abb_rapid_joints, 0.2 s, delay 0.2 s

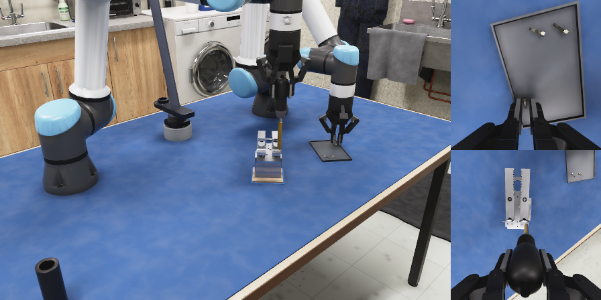R joints 32 12 87 98 88 -102, 466 9 279, -3 3 -100, 71 71 0, 35. L joints -7 4 139 143 90 124, 438 334 34, 0 0 -100, -75 -66 0, 10. Camera 1119 -760 592, -68 59 -44, 66 75 -1
T_ROB_R: MoveAbsJ [32.5,11.9,86.6,97.9,87.8,-102.5], vmax, fine, tool0;
T_ROB_R: g_MoveTo 35.0;
T_ROB_L: MoveAbsJ [-7.2,3.6,139.3,143.0,90.2,124.2], vmax, fine, tool0;
T_ROB_L: g_MoveTo 10.0;

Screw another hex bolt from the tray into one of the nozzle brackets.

T_ROB_R: MoveAbsJ [32.5,11.9,86.5,97.8,87.8,-102.5], vmax, fine, tool0;
T_ROB_R: g_MoveTo 0.0;
T_ROB_L: MoveAbsJ [-7.3,1.6,138.8,140.6,90.2,124.2], vmax, fine, tool0;
